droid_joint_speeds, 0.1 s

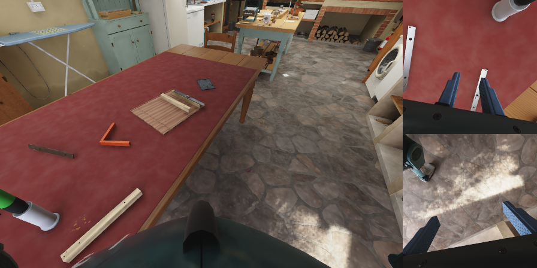R joints 36 127 -78 130 -88 44 -37, 171 -490 91, 2 -2 -100, 70 -72 3, 110. L joints 118 99 -114 90 -94 94 -104, 324 597 161, 1 -1 -100, -99 11 -1, 34. Torso joints 354. Base. Head 0 45. Camera 111 0 525, 71 0 -71, 0 -100 0

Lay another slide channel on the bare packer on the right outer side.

[0.00, 0.00, 0.00, 0.00, 0.00, 0.00, 0.00, 0.00, -0.16, -0.04, 0.02, -0.69, 0.01, -0.19, -0.62, 0.69, 0.000, 0.000, 0.000, 0.00, 0.00, 0.00]
